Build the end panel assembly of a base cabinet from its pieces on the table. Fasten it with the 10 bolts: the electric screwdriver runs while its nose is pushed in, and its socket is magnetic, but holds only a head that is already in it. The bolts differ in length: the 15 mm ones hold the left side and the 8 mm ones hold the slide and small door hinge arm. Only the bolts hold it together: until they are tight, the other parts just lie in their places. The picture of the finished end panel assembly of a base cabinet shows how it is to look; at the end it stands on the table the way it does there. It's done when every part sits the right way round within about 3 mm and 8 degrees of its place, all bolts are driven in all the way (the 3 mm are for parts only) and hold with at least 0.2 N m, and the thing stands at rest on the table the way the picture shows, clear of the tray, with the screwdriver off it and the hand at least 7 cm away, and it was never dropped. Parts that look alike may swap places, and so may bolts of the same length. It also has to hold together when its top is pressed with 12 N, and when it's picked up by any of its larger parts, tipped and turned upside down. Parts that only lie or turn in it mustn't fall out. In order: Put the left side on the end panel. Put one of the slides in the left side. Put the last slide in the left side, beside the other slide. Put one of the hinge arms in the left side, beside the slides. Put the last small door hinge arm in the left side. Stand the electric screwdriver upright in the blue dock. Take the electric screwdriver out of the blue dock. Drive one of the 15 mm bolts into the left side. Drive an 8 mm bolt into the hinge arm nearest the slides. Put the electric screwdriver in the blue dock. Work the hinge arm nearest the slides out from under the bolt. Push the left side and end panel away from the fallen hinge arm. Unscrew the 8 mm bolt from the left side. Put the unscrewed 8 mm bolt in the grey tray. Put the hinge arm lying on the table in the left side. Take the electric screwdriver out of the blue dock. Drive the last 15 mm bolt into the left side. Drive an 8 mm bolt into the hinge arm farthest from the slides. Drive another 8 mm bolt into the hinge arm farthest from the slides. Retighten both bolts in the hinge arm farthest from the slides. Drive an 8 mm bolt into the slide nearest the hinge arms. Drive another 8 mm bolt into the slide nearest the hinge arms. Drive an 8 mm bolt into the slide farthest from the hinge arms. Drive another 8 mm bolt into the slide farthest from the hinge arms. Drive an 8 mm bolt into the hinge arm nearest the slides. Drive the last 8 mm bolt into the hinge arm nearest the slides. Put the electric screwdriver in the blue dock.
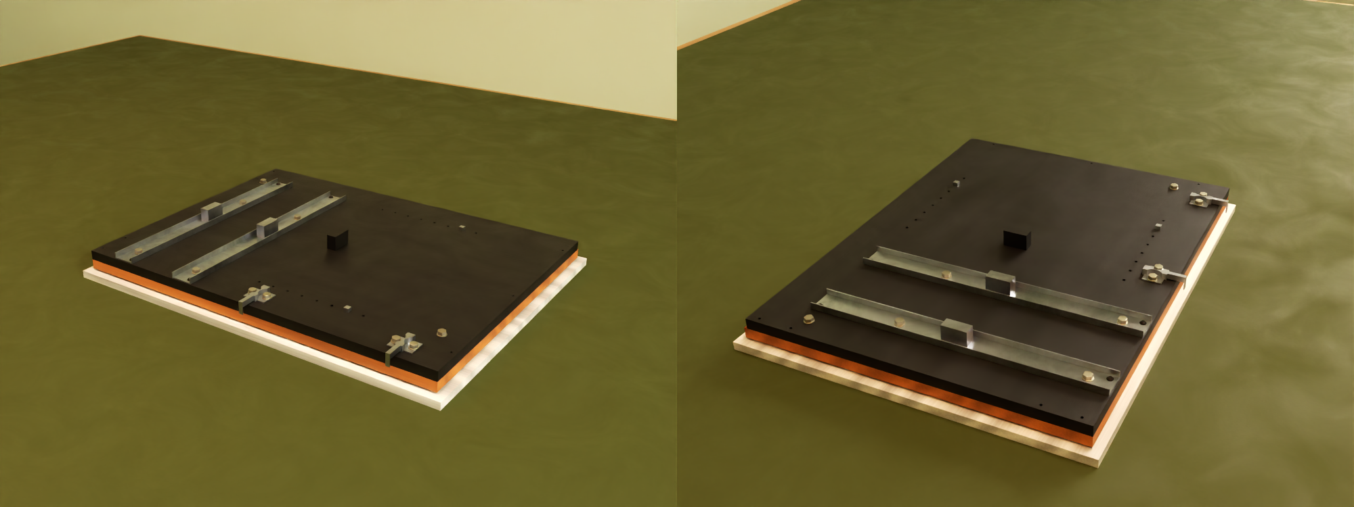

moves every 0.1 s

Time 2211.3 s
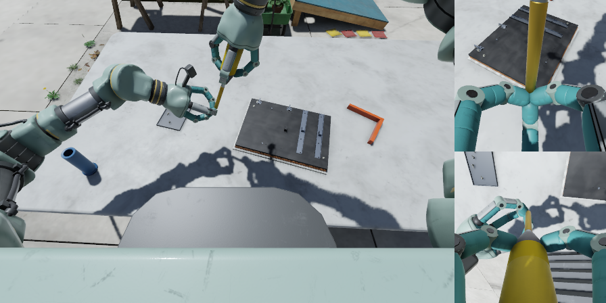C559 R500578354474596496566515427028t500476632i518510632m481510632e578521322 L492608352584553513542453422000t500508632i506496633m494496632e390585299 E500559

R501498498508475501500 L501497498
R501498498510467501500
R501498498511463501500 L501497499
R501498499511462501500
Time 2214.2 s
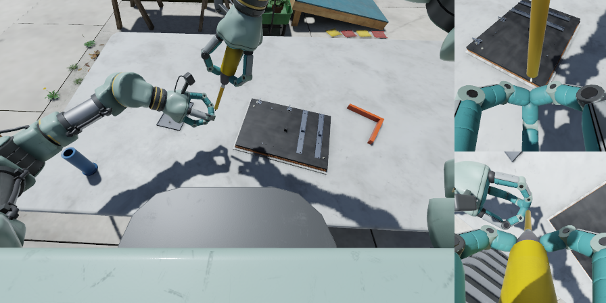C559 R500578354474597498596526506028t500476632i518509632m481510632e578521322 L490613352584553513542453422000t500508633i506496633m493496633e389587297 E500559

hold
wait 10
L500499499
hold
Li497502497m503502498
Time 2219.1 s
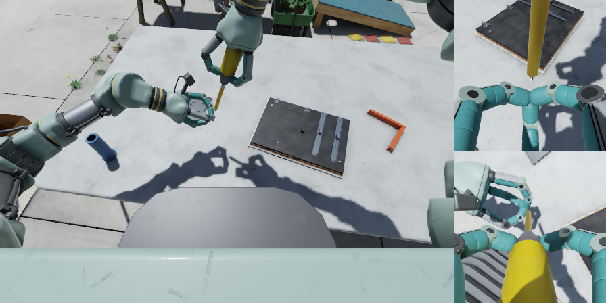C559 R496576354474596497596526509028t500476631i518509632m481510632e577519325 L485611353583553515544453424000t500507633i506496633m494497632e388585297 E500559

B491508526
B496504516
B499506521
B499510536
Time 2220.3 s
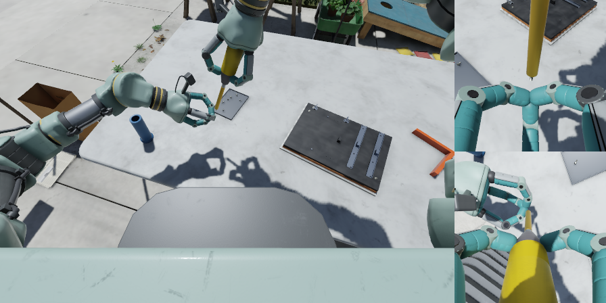C559 R503583352473596497596527505028t500476631i518509632m481510632e580525319 L493617350584554512542453422000t500507633i506496633m494497632e391591295 E500559

hold
hold
hold
hold
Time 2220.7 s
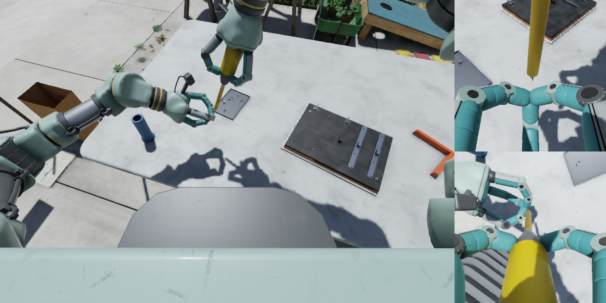C559 R503582352474597498596526506028t500476631i518509632m481510632e582525320 L493617350584553512541453422000t500507633i506496633m494497632e392591296 E500559

R502498499
hold
hold
hold
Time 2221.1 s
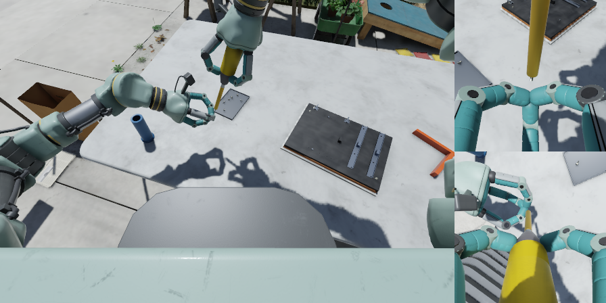C559 R503582352474597498596526506028t500476631i518509632m481510632e581525320 L493617350584553512542453422000t500507633i506496633m494497632e392591296 E500559

hold
hold
hold
hold
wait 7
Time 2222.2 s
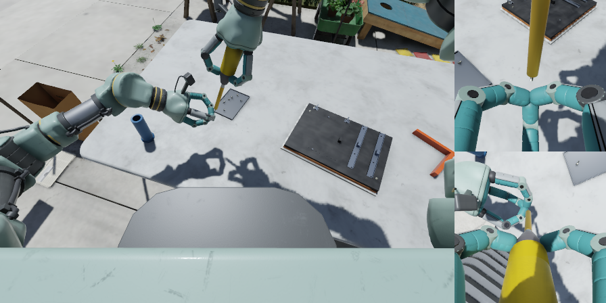C559 R503582352474597498596526506028t500476631i518509632m481510632e581525320 L493617350584553512542453422000t500507633i506496633m494497632e392591296 E500559

hold
hold
hold
hold
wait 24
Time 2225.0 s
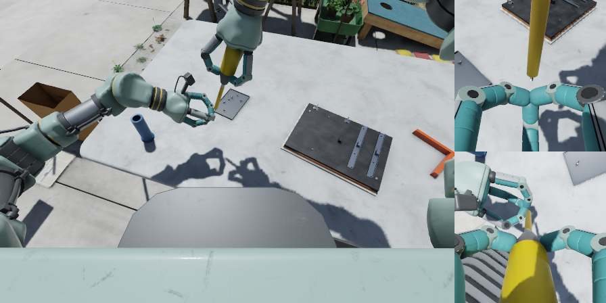C559 R503582352474597498596526506028t500476631i518509632m481510632e581525320 L493617350584553512542453422000t500507633i506496633m494497632e392591296 E500559

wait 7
Ri476484477
hold
Rm524484480
hold
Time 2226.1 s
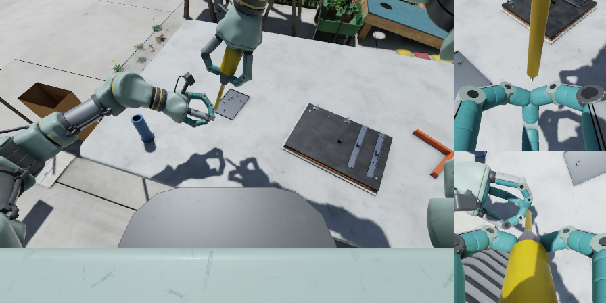C559 R503582352474597498596526506028t500476631i518509632m481510632e581525320 L493617350584553512542453422000t500507633i506496633m494497632e392591296 E500559

hold
hold
hold
hold
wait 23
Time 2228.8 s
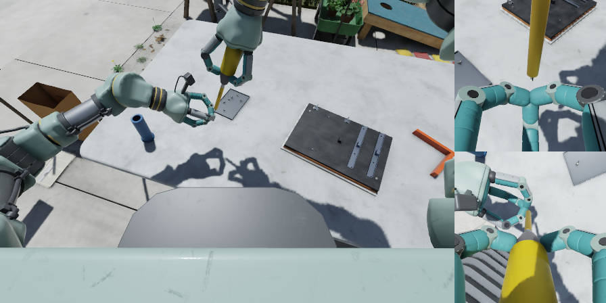C559 R503582352474597498596526506028t500476631i518509632m481510632e581525320 L493617350584553512542453422000t500507633i506496633m494497632e392591296 E500559

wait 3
L500498499t500492494i490507491m510506492
L498497498t500485489i482511482m518510483
L494496497t500484487i480512479m520511480
R502498499 L487494496t500481483i477514473m524513474
R505499500 L479492495500500501500t500482484i477513474m524513475
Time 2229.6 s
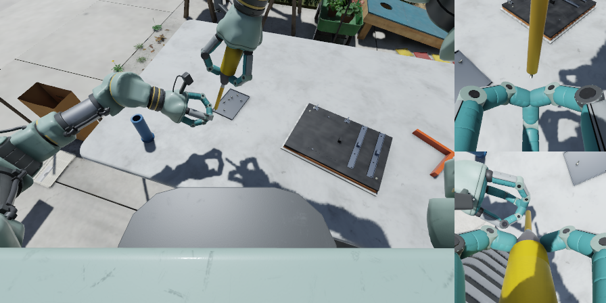C559 R503582352474597498596526506028t500476631i518509632m481510632e581525320 L492617350584553512542453422000t500506632i505497632m494497632e391591295 E500559

R512501503501499499500 L470489493499499503500t500489490i484509484m517509484
R521503507501497498500 L462487489498499506500t500500498i498502496m504502496
R533506512501496497500 L455487485496498510500t500509501i508496501m493496501
R545508517501495496500 L450488481494497514500t500507501i506496501m495496501
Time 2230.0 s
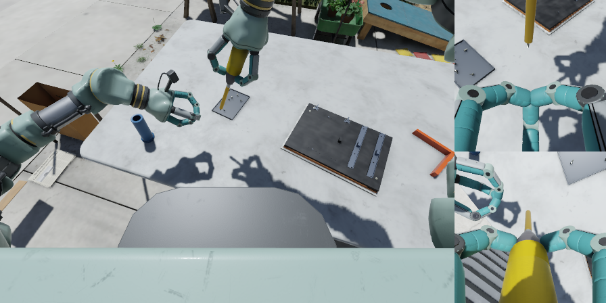C559 R508584354475597498597525508028t500476631i518509632m481510632e584525319 L481614348581557512545453424000t500508632i506497631m493497631e384586290 E500559

R556511519502494495500 L446489478492496519500t500510501i510494501m491494501
R562513520502493495500 L443490476491495523500t500505501i505497501m495497501
R565514521503492494500 L441490475490494526500t500508500i508496500m492496500
R565515522502492494500 L439490475490494527500t500504500i504498500m496498501
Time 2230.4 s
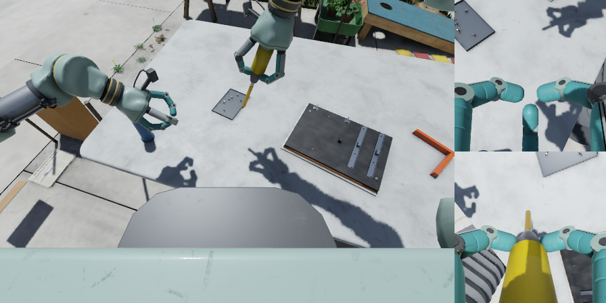C559 R525588360480598498597520515028t500476631i518510632m481510632e592527316 L464611341566574511558458430018t500517633i515492633m485492632e375574285 E500559

R566515523502492494500 L439491475491493528500t500508500i507496500m493496500
R566515524502491494500 L439491475491492528500t500504500i504498500m497498500
R566515524502491494500 L440492474492492528500t500507500i507496500m493496500
R566515524502492494500i477483476 L440491475492492528500t500503500i503498500m497498500
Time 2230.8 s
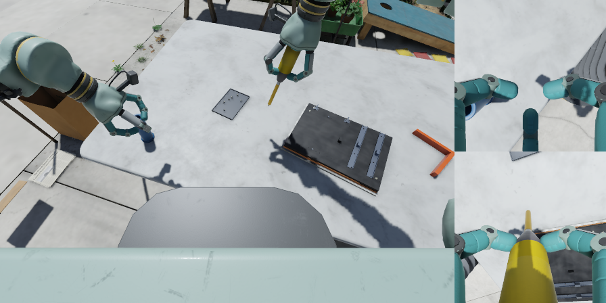C559 R542593367486599498596514523028t500476631i518510632m481509632e598529314 L446610335545589508571469437030t500524633i520489632m480489632e370563280 E500559

R566515524502492494500 L441491475492492528500t500506500i505497500m495496500
R566515523502492493500m524485481 L444491476493492527500
R566515523502491493500t500521486 L451492479494493524500t500503500m497498500
R565515522502492493500 L460493482496494520500
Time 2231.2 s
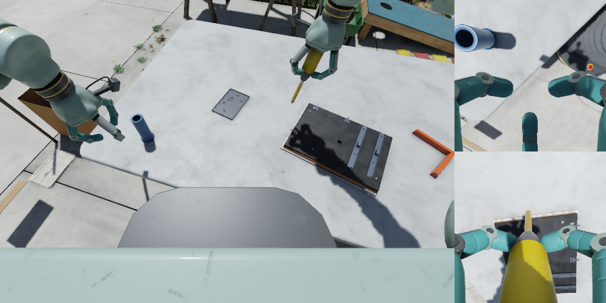C559 R565599375493600499594507532028t500476631i518509632m481509632e602531313 L426608327515599503583489446043t500530633i525486632m475485632e367556276 E500559

R565515522502492494500 L471494486497496515500
R562517520501493494500 L480495489498497511500
R554519517501494495500
R543520512501495496500 L495498496
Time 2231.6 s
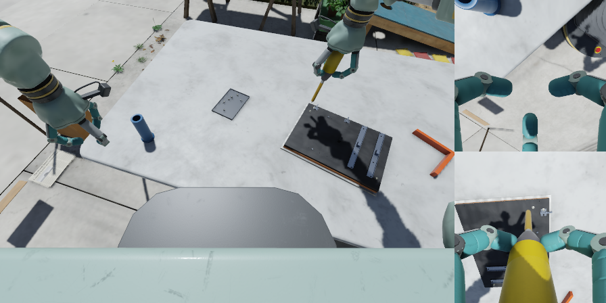C559 R584604382498600500592502540028t500476632i518509632m481509632e602535313 L418607324502600501586499450044t500530633i526485633m474485633e366554275 E500559

R529519507501496497500
R518516503
R509512501
R504507500
